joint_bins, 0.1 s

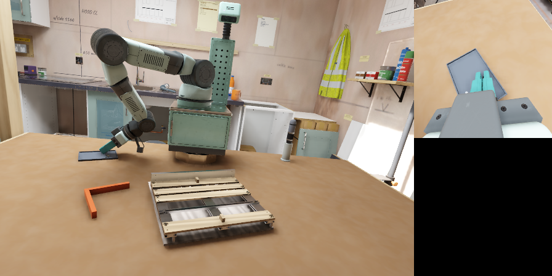R joints 53 76 -15 142 15 -80 31, 61 -398 781, 0 -77 -64, -100 0 0, 6. Camera 1062 -43 1160, -96 8 -27, 5 99 11

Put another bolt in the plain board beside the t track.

126 123 128 130 128 133 127 0
